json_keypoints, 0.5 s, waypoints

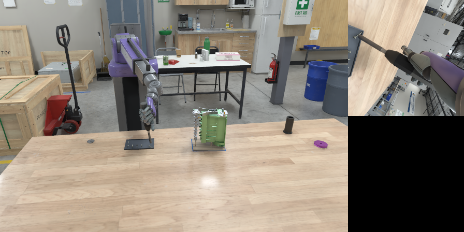R 794 87 159, 45 -80 -39, 85 52 -8, 0, tips 66 96 79, 21 46 90, 5 37 84, -11 34 79, -28 42 74. Base. Camera 1833 150 659, -90 9 -42, 11 99 -1
{"arm": {"points": [739.5, 183.0, 205.4, 785.4, 81.5, 159.8, 802.4, 91.9, 158.2], "thumb": [65.6, 96.0, 79.0], "index": [21.4, 45.6, 90.1], "middle": [5.0, 37.1, 84.4], "ring": [-10.6, 33.9, 79.3], "little": [-28.4, 41.9, 74.4]}, "base": [0.0, 0.0, 0.000]}

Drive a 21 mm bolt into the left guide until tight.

{"arm": {"points": [752.3, 160.6, 226.1, 747.4, 73.0, 143.7, 767.3, 74.7, 143.0], "thumb": [64.4, 96.1, 79.8], "index": [21.4, 43.2, 85.4], "middle": [5.1, 36.4, 79.0], "ring": [-10.6, 33.5, 75.7], "little": [-28.4, 41.5, 72.9]}, "base": [0.0, -0.3, 0.000]}
